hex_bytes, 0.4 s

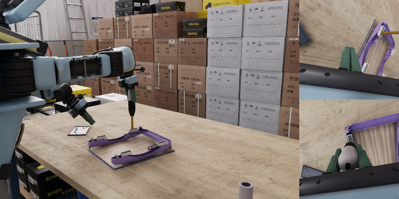R -93 306 1386, 17 98 12, 57 0 -82, 35. L -306 428 1415, 64 77 3, 68 -55 -49, 2. Base. Camera 514, 0 22 98, 100 2 0

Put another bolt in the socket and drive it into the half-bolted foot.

8037FE808800800800FFF7F290D81076299CB0FFFF800800800
